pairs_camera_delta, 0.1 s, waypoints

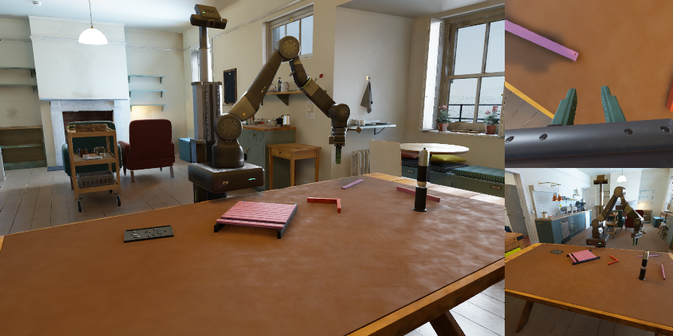R 400 -35 1615, 1 98 19, -17 18 -97, 34. Base. Camera 415, -1 -98 -19

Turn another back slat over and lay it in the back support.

position x=+18 y=-3 z=+17 rotation rx=+0.2 ry=+1.6 rz=-0.3 | base forward=+0 left=+1 turn_left=+0.0
